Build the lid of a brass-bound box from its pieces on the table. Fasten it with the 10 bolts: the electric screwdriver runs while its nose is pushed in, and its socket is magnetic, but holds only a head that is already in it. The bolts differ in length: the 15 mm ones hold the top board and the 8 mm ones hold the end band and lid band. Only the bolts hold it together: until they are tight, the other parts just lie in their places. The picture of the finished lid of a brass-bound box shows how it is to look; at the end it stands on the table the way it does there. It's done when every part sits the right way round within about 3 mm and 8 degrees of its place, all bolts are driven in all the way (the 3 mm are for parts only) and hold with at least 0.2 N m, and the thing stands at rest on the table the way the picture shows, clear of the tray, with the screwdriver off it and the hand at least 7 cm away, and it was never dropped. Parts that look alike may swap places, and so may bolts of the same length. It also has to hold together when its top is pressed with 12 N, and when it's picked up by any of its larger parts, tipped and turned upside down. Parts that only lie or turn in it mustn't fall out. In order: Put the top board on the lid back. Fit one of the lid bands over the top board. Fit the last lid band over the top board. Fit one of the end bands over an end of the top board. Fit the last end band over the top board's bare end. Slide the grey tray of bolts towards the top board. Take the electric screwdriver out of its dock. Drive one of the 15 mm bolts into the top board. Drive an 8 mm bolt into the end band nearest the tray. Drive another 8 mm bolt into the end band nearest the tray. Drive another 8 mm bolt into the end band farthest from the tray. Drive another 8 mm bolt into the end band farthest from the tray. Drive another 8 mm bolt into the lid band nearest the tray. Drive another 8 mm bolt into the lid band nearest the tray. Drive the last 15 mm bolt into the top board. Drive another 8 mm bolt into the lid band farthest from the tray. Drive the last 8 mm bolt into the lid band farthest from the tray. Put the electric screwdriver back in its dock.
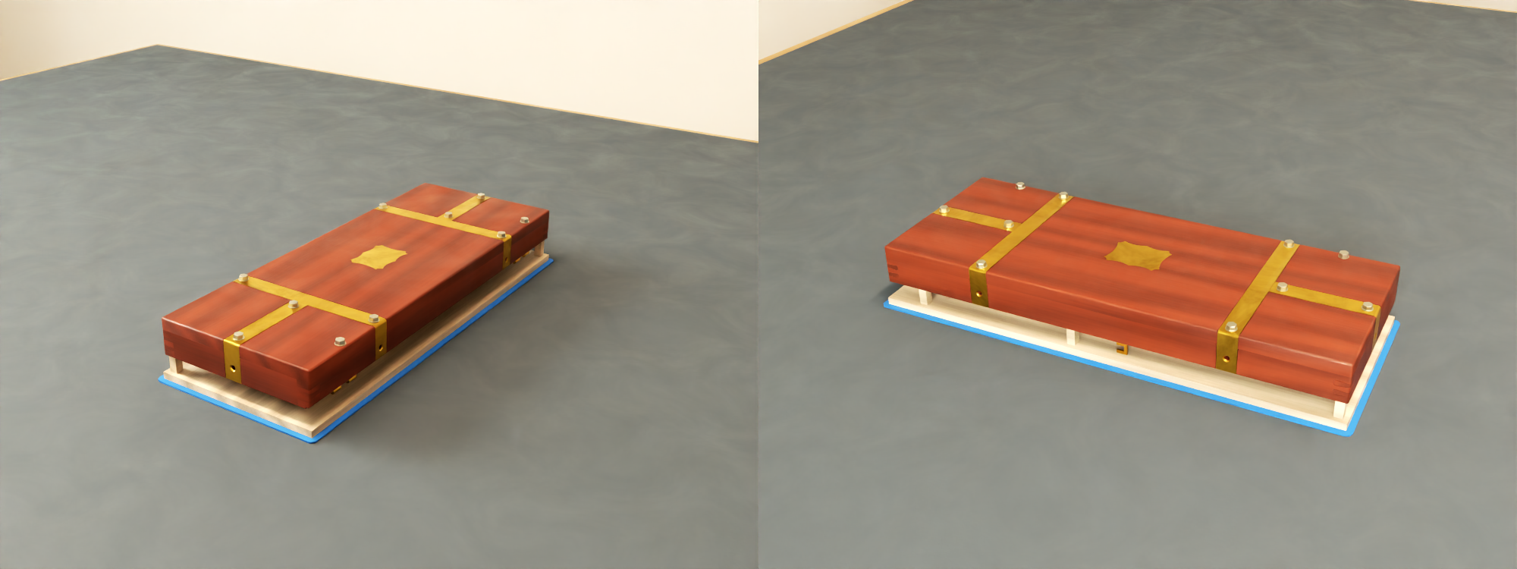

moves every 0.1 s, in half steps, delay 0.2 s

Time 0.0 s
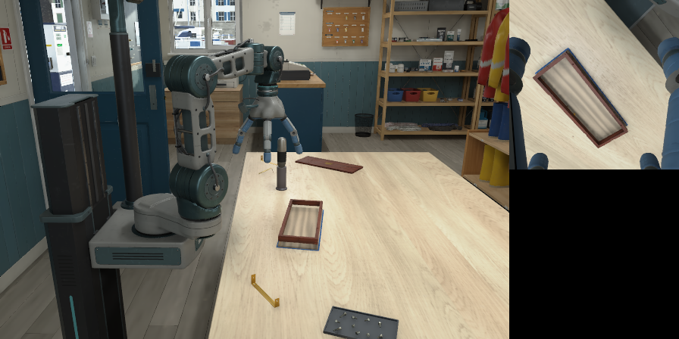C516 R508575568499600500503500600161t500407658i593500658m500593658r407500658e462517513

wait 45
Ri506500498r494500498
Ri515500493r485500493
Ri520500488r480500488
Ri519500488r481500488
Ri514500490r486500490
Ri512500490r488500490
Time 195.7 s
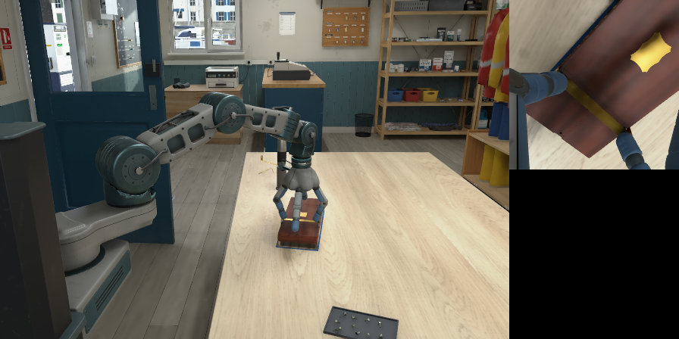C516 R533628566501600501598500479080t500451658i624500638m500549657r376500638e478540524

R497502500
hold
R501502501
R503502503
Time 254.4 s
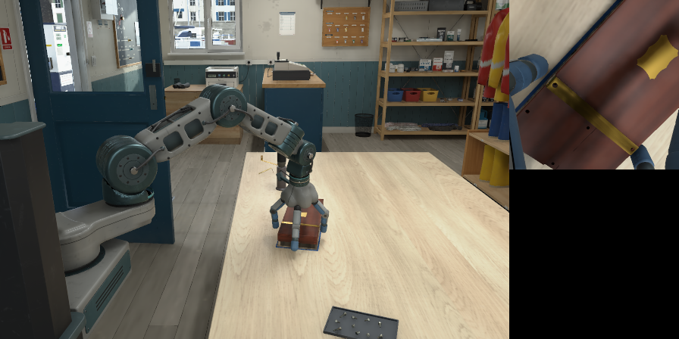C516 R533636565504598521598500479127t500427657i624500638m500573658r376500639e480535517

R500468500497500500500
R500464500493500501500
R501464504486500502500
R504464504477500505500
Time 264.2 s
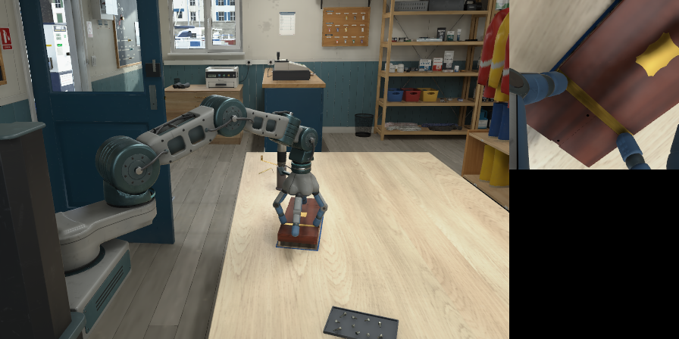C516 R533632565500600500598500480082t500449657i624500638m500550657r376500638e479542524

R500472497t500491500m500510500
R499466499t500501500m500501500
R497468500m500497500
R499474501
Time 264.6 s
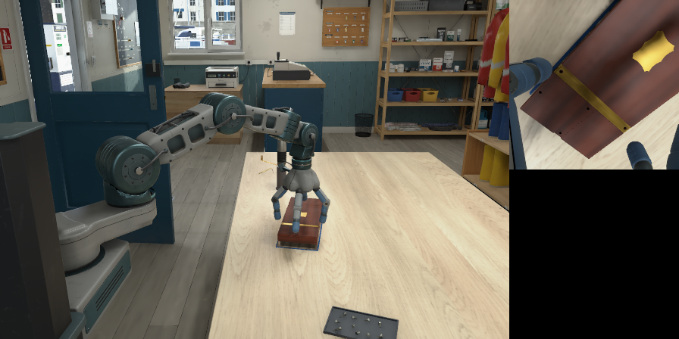C516 R533627565500600501598500479115t500433658i624500638m500567658r376500638e478540523

R500486500
hold
R500500500
hold
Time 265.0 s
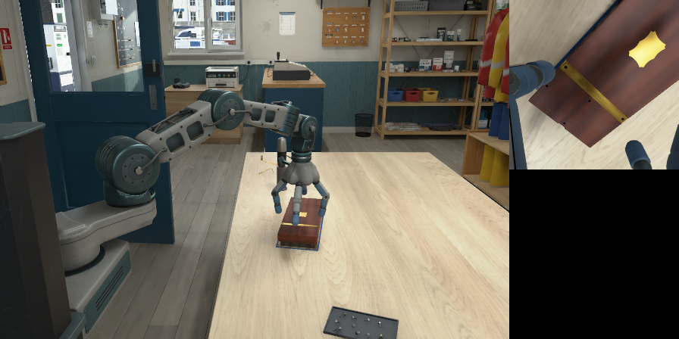C516 R533623565500600500598500480111t500435658i624500638m500565658r376500638e478538523

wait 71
R500490500
R500474500
R503452500
R503436500
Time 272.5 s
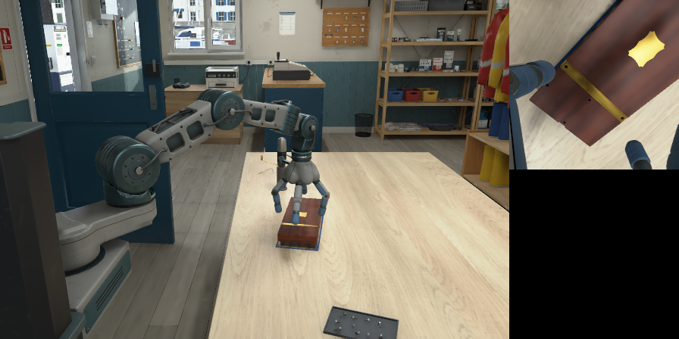C516 R533621565500600500598500480111t500435658i624500638m500565658r376500638e477537523

R503424500
R499416501
R497414500
R499414499
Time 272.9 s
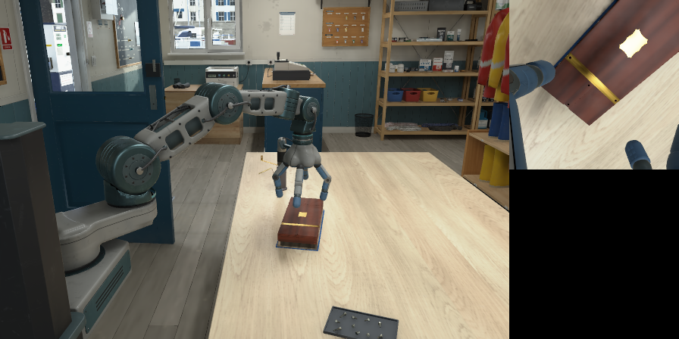C516 R534605565501600501598500479111t500435658i624500638m500565658r376500638e476533521

R500418500
R499424501
R499440501
R499458499
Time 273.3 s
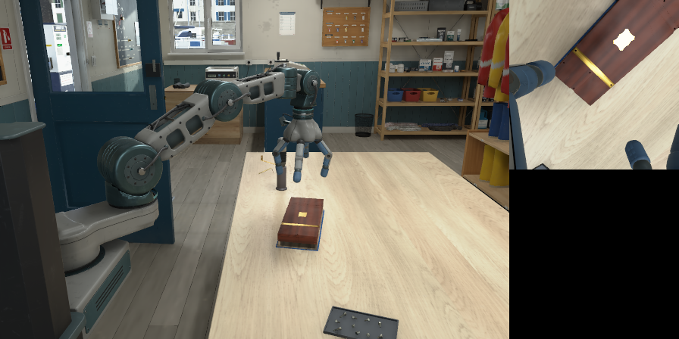C516 R534587565501600501598500480111t500435658i624500638m500565658r376500638e477533521

R499480499
R499494499
hold
hold
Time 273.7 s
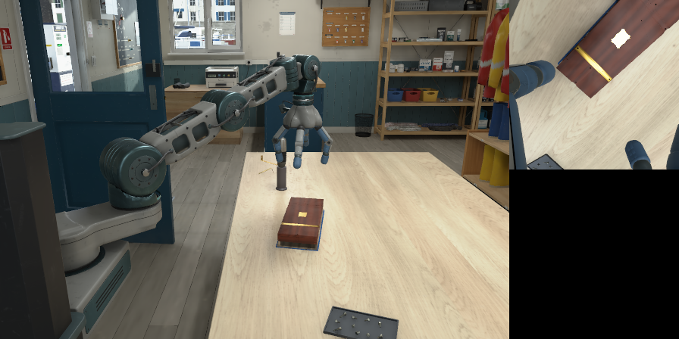C516 R534581565501600500598500480111t500435658i624500638m500565658r376500638e480539521

hold
hold
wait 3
B502500500
B507500500
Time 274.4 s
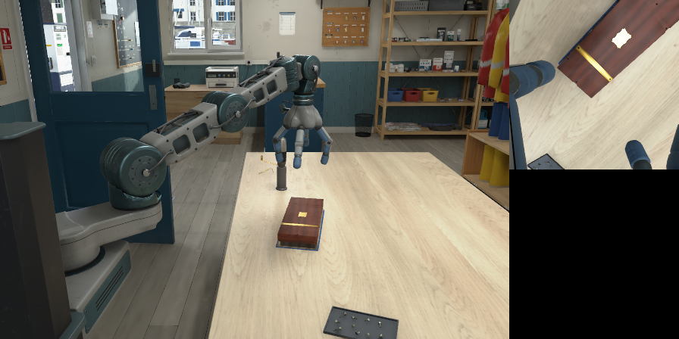C516 R534582565500600500598500480111t500435658i624500638m500565658r376500638e481539521

B513500500
B519500500
B525500500
B530500500
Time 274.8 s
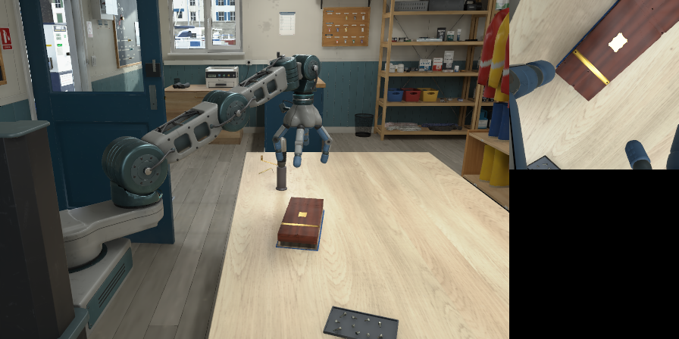C516 R534582570500600501598500480111t500435658i624500638m500565658r376500638e481539527

B535500500
B540500500
B545500500
B550500500
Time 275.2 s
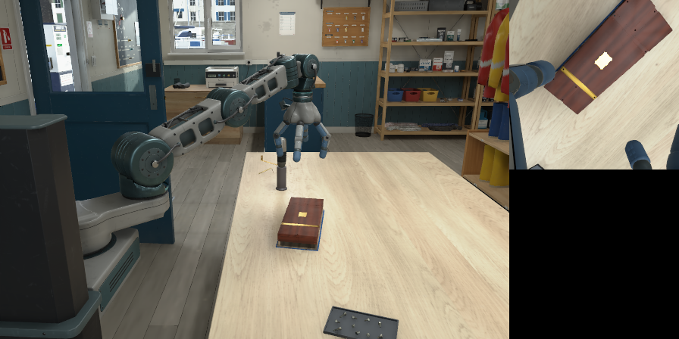C516 R535581585500600501598500480111t500435658i624500638m500565658r376500638e482539542

B554500500
B558500500
B561500500
B564500500
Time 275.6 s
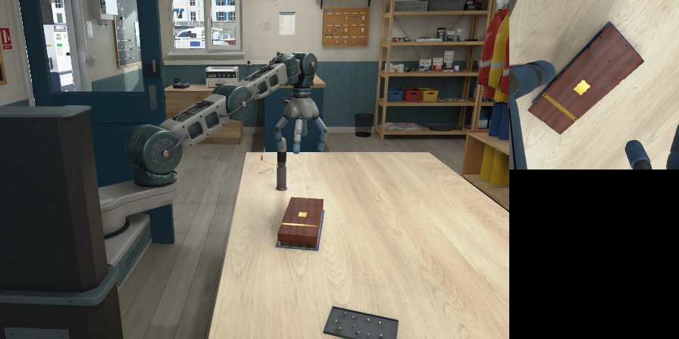C516 R537582609500600500598500480111t500435658i624500638m500565658r376500638e484539566

B567500500
B569500499
B570500499
B571500500
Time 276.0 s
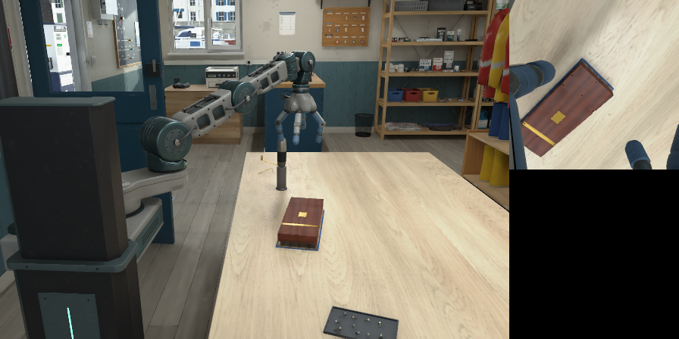C516 R539582639500600500598500479111t500435658i624500638m500565658r376500638e486539595

B572500500
B572500500
B572500500
B571500500
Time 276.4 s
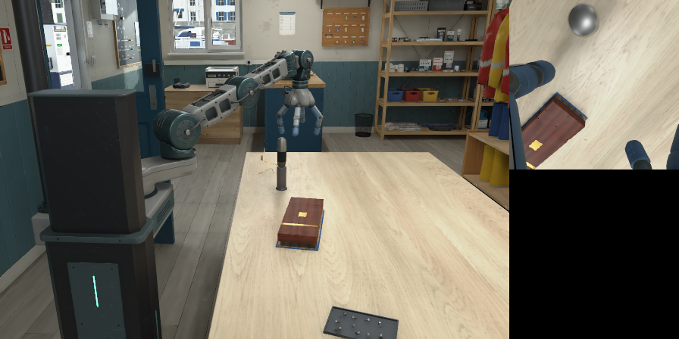C516 R542582670500600500598500479111t500435658i624500638m500565658r376500638e488539627

B570500500
B568500500
B566500500
B563500499
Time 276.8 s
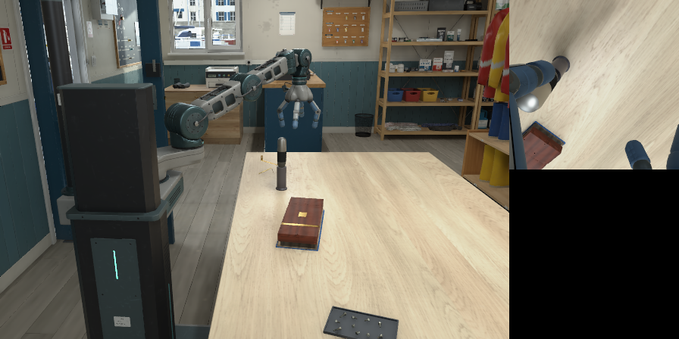C516 R544582702500600500598500479111t500435658i624500638m500565658r376500638e491539658

B560500499
B557500500
B553500500
B549500500
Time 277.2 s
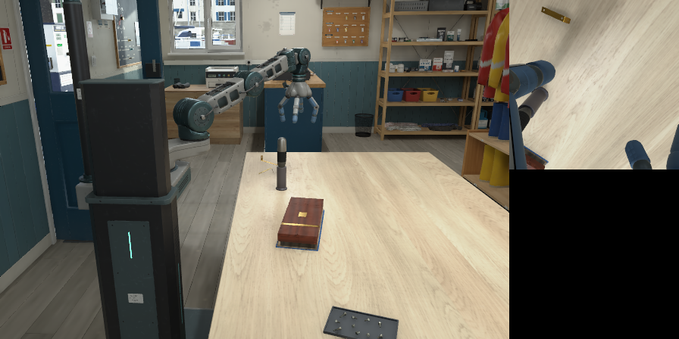C516 R546582728500600500598500479111t500435658i624500638m500565658r376500638e493539685

B544500500
B539500500
B534500500
B529500500
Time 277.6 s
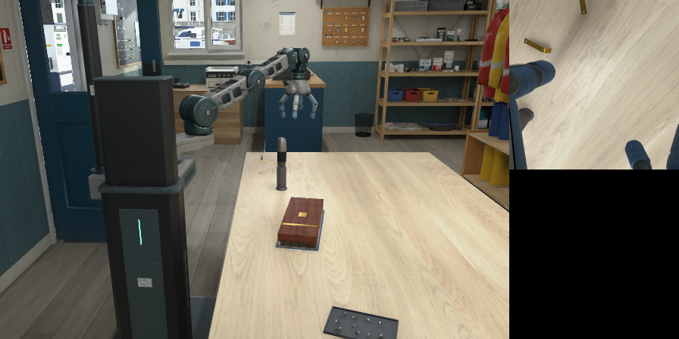C516 R548582748500600500598500479111t500435658i624500638m500565658r376500638e494539705

B523500500
B517500500
B512500500
hold
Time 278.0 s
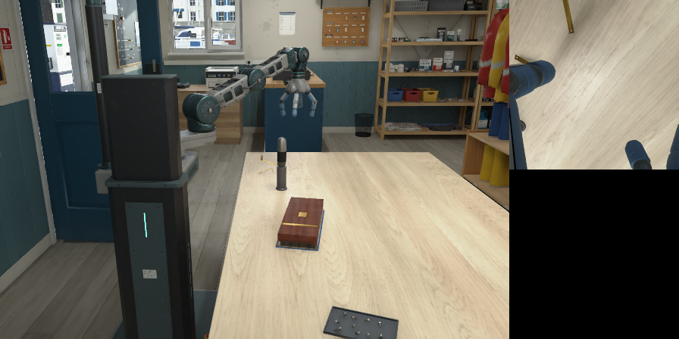C516 R548582759500600500598500479111t500435658i624500638m500565658r376500638e495539715

hold
hold
hold
hold
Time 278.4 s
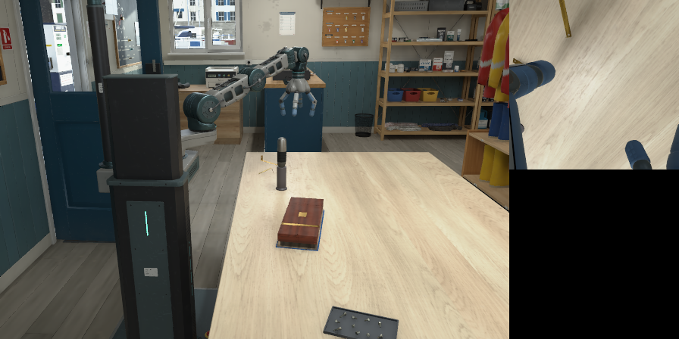C516 R549581760500600500598500479111t500435658i624500638m500565658r376500638e495539717

hold
hold
hold
hold
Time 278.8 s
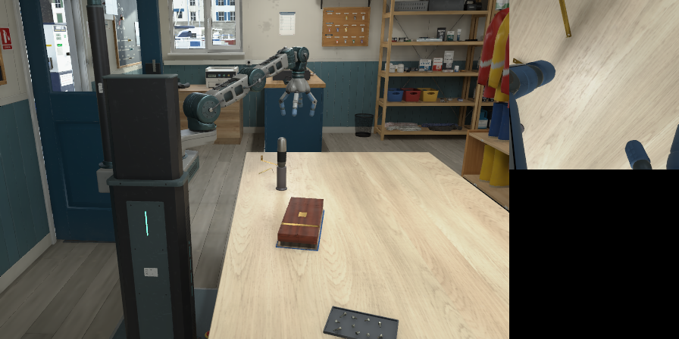C516 R549582760500600500598500479111t500435658i624500638m500565658r376500638e495539717

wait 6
R499502501500502500500t500493500m500507500e493490501
R490514507500506500500t500490500m500510500
R477528513500512500500
R462546521500520500500
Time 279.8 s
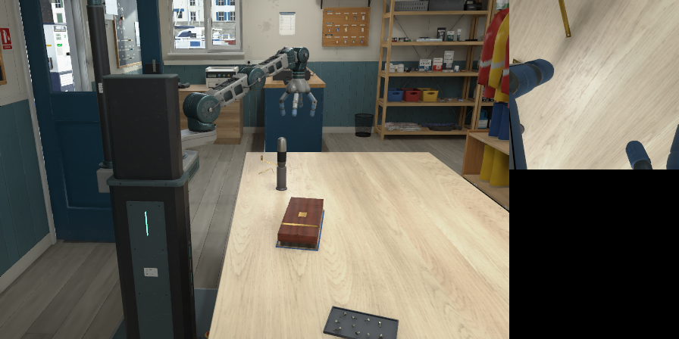C516 R548583761500600500597500477122t500429658i624500638m500570658r376500638e493536717

R454560524500526500500
R452568525501530499500
R449570528501530499500
R448572529500530500500
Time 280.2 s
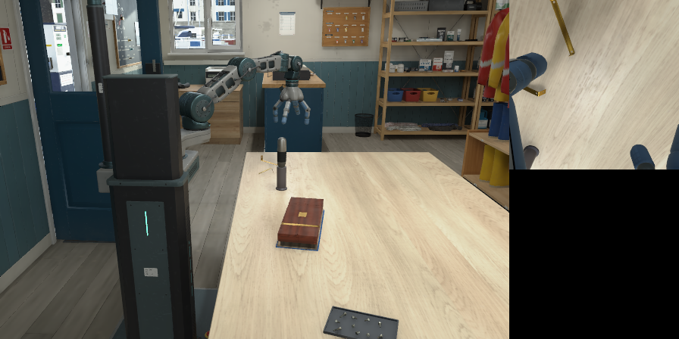C516 R539595765500600501592500460130t500425658i624500638m500574658r376500638e483527720

R451574529500532500500
R451574529499532499500
R449570528500530500500
R451566527501528499500
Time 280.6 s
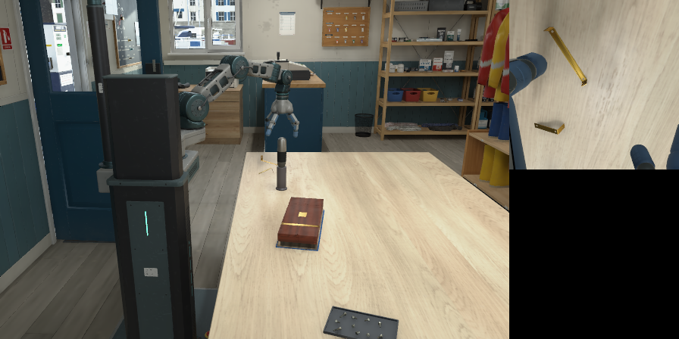C516 R528611771500600500580500440130t500425658i624500638m500574658r376500638e476527725

R458560523501526499500
R470548517500518500500
R481534509500510500500
R493518504
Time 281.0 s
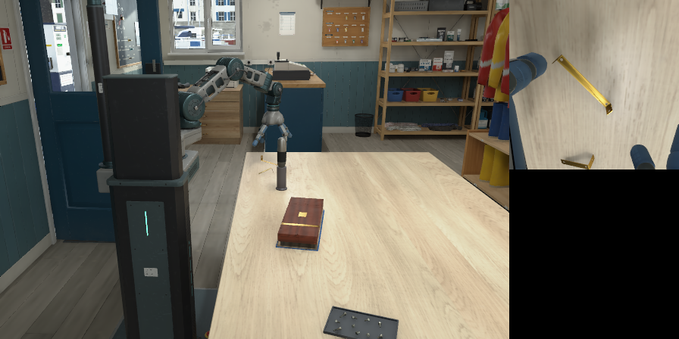C516 R519624776500600500567500426130t500425658i624500638m500574658r376500638e472530730

hold
hold
hold
hold
hold
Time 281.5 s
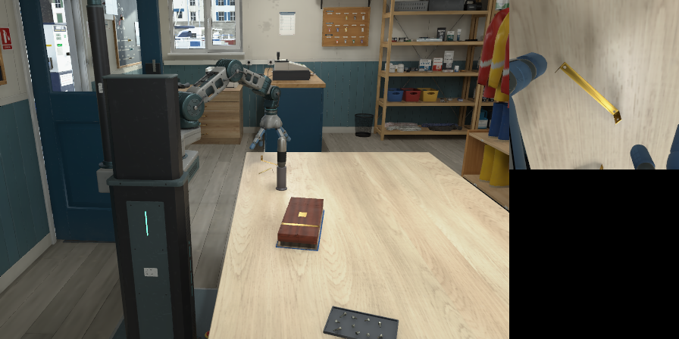C516 R519626777501600500566500425130t500425658i624500638m500574658r376500638e472531730

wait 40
R499500499500494500500
R499500499500474500500
R499500499500454500500
R499500499500440500500
R497500497500434500500
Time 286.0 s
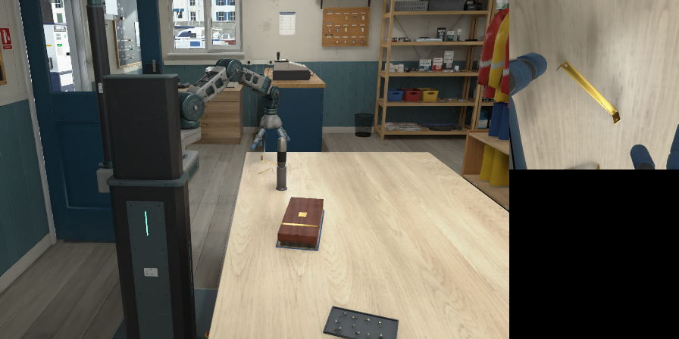C516 R518626777501600501575500434130t500425658i624500638m500574658r376500638e472530730

R497498497500432500500
R499498499500432500500
R497500500500432500500
R499500499500434500500
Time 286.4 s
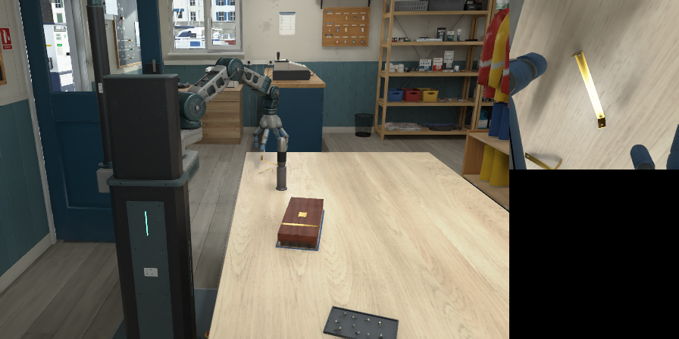C516 R518626776500600501597500477130t500425658i624500638m500574658r376500638e472529729

R499498499500434500500
R499498499500432500500
R500500500500432500500
R500502500500434500500
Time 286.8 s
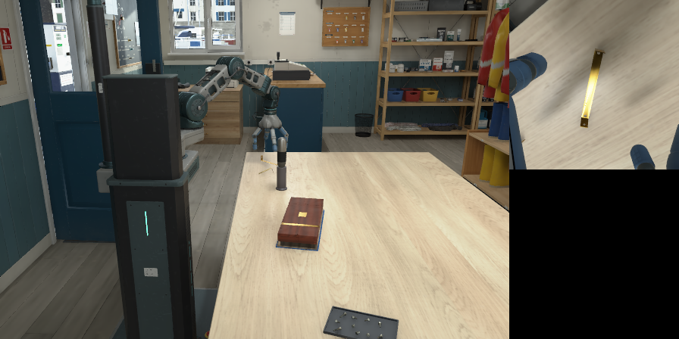C516 R517626776500600501596500527130t500425658i624500638m500574658r376500638e473528729

R499500499500434500500
R497500497500432500500
R499500499499432499500
R500500500499432499500
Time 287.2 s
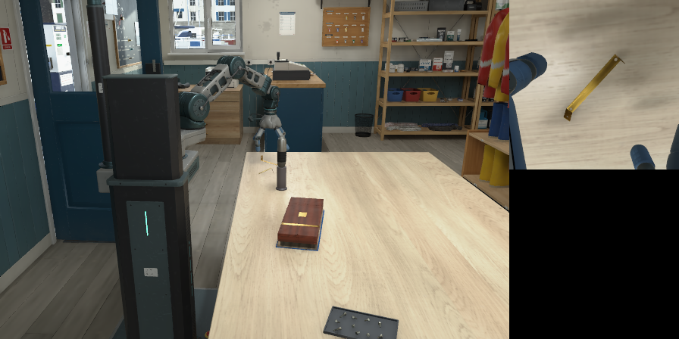C516 R517626776499600501571499570130t500425658i624500638m500574658r376500638e474527728

R500498500500434500500
R499498499500434500500
R499500499500434500500
R497500500500432500500
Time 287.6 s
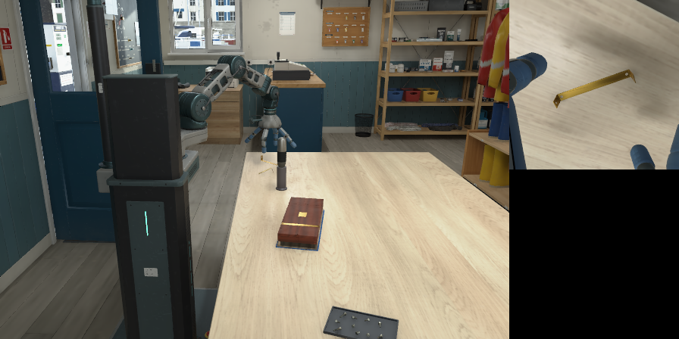C516 R517626776499600501529499596130t500425658i624500638m500574658r376500638e475526727

R499500499500432500500
R499500499500432500500
R497500500500434500500
R499500499499436499500
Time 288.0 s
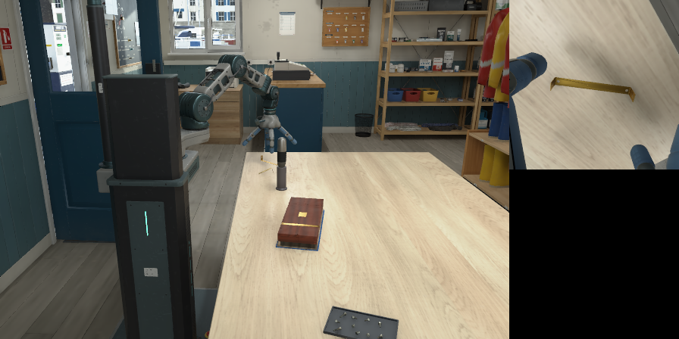C516 R516626775499600501479499598130t500425658i624500638m500574658r376500638e476526726

R500500500499442499500
R500500500500454500500
R501500499500476500500
hold
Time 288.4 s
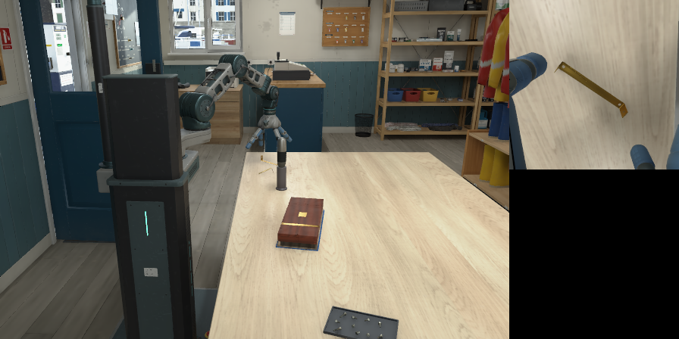C516 R516626775499600500438500579130t500425658i624500638m500574658r376500638e477526726

hold
hold
hold
hold
hold
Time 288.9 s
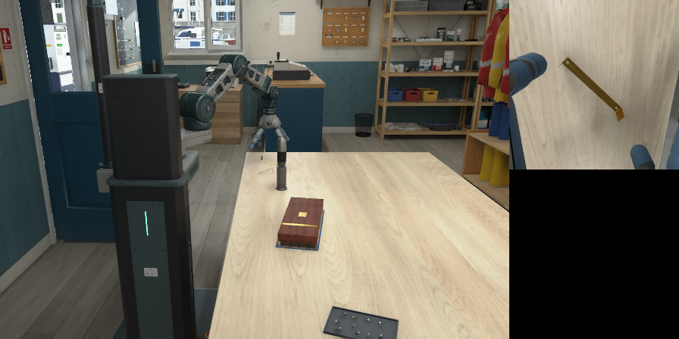C516 R516626775500600500433500574130t500425658i624500638m500574658r376500638e477526726

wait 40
R497512500
R497528500
R497540500
R500544500
R500540500
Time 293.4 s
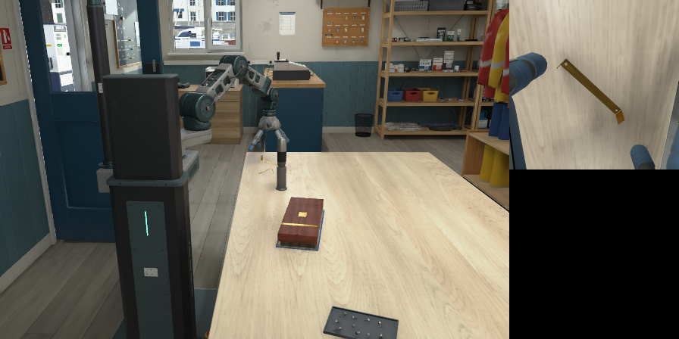C516 R516630775499600500433500574130t500425658i624500638m500574658r376500638e477528727

R500534500
R500528500
R499524499
R499522499
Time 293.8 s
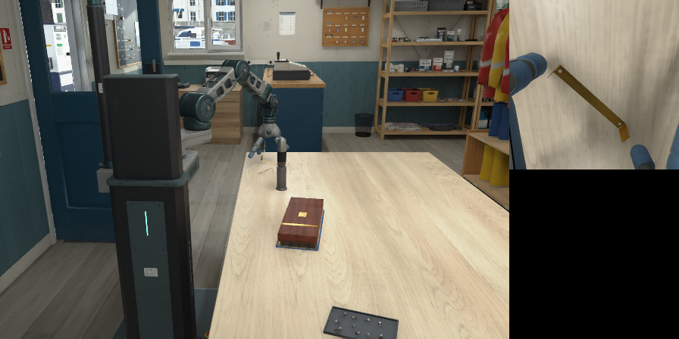C516 R516638775499600500433500574130t500425658i624500638m500574658r376500638e479532729

R499520499
R500514500
hold
hold
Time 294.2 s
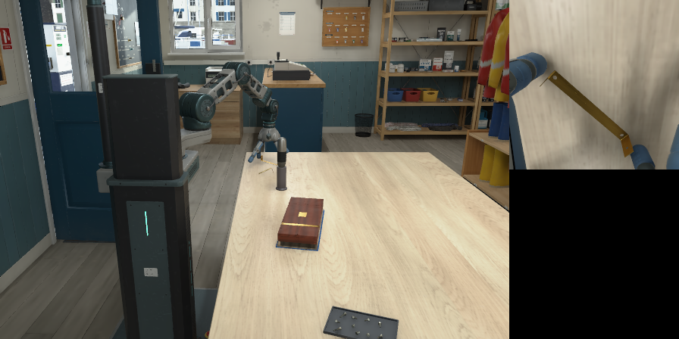C516 R516642774499600500433500574130t500425658i624500638m500574658r376500638e479534729

R500498500499500501500
hold
hold
hold
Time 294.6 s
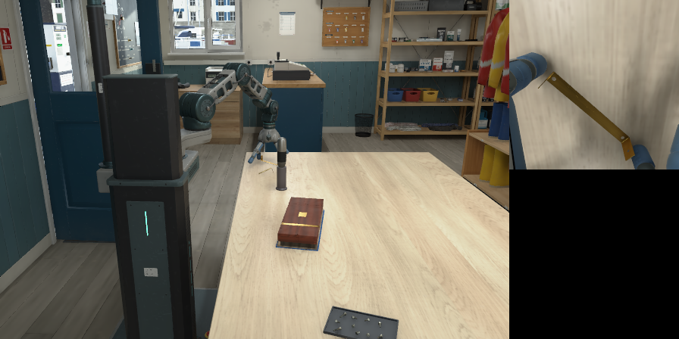C516 R516642775499600499433500574130t500425658i624500638m500574658r376500638e480535730

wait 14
Rt500507500m500493500
Rt500511500m500488500
Rt500511500m500488500
Rt500511500m500488500
Rt500501500i499500501m500497500r501500501
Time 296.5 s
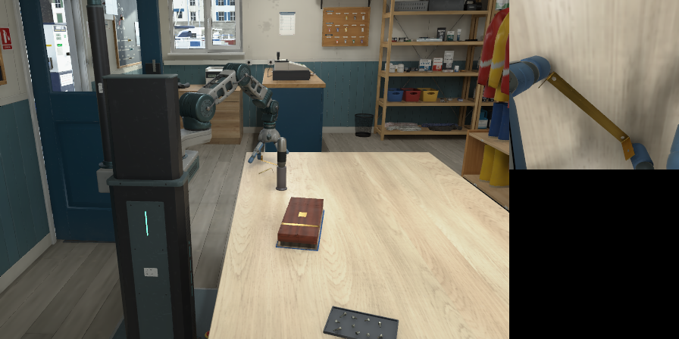C516 R516643775499600499433500574115t500433658i624500638m500567658r376500638e480535730

Rt500502500i494500505m500493500r506500505
Ri493500506r507500506
Rt500505500i493500506m500492500r507500506
Ri493500505r507500505
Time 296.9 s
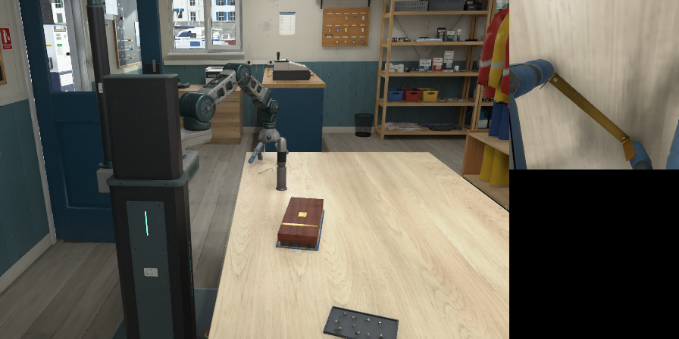C516 R516643775499600499433500574114t500434658i620500641m500567657r380500642e480535730

Ri493500505r507500505
Ri493500505r507500505
Ri494500504r506500504
Ri495500503
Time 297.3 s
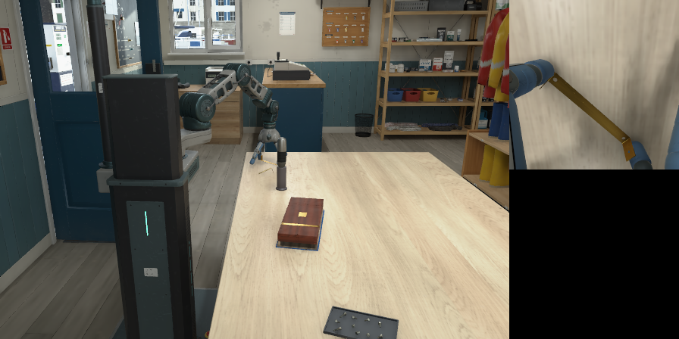C516 R516643775499600499433500574114t500434657i612500648m500567657r388500648e480535730

Rr503500502
hold
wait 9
R500486500
R500468500
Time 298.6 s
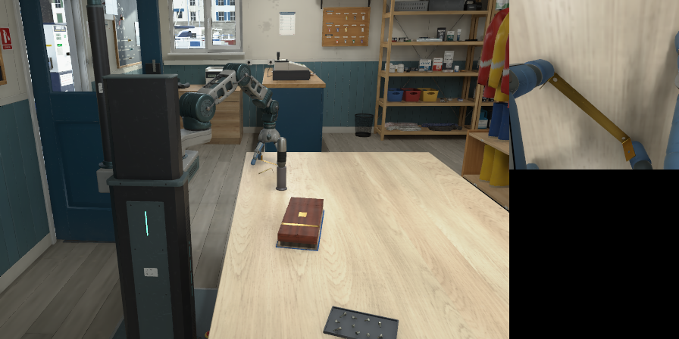C516 R516643775499600499433500574114t500434657i607500651m500567657r393500651e480535730

R500448500
R499436499
R499430499
R499428499
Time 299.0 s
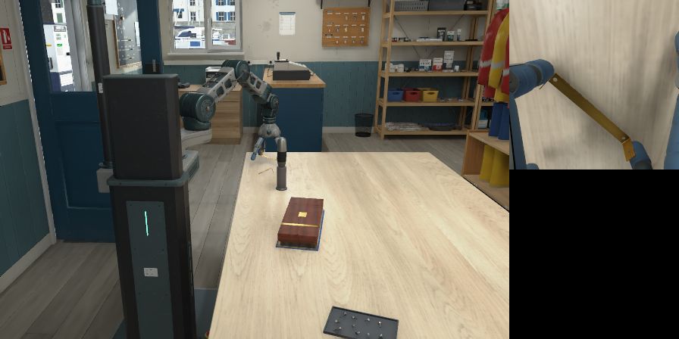C516 R516633775499600499433500574114t500434657i607500651m500567657r393500651e478529727

R499420499
R500410500
R501402501
R500400503
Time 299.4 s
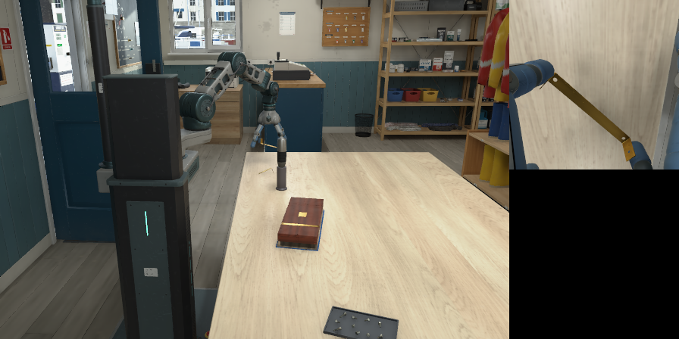C516 R516616774499600499433500574114t500434657i607500651m500567657r393500651e474521723

R500402503
R501402499
R505410490500504500500
R506422478500512500500
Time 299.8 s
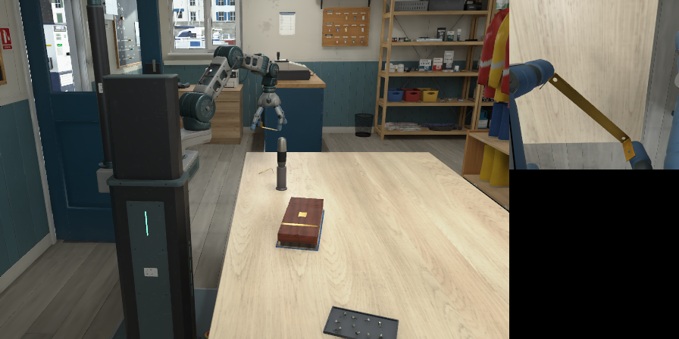C516 R516594775499600499433500574114t500434657i607500651m500567657r393500651e471516720

R513446455500526500500
R521470431500542497500
R527488415500554497500
R529496408500560497500
